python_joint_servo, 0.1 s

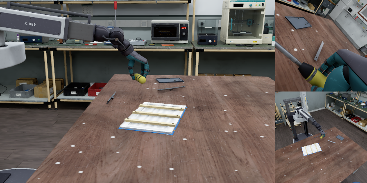R joints -10 81 91 13 -46 -22, 698 164 852, 0 -1 -100, 90 44 0, 28, tips 16 24 122, 22 67 123, 5 66 123, -12 66 119, -27 63 108. Torso joints 645. Base. Camera 816 -1271 1165, -8 96 -26, 100 8 0
arm.servo_j([-0.182, 1.409, 0.091, 0.224, -0.795, -0.380])
arm.gripper.move(0.028)
arm.move_thumb(0.016, 0.024, 0.122)
arm.move_index(0.022, 0.067, 0.123)
arm.move_middle(0.005, 0.066, 0.123)
arm.move_ring(-0.012, 0.066, 0.119)
arm.move_little(-0.027, 0.063, 0.108)
torso.move(0.645)
base.move(0.000, 0.000, 0.000)

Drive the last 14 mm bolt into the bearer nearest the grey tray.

arm.servo_j([-0.181, 1.411, 0.091, 0.225, -0.797, -0.380])
arm.gripper.move(0.012)
arm.move_thumb(0.018, 0.062, 0.105)
arm.move_index(0.020, 0.046, 0.117)
arm.move_middle(0.005, 0.054, 0.118)
arm.move_ring(-0.012, 0.060, 0.118)
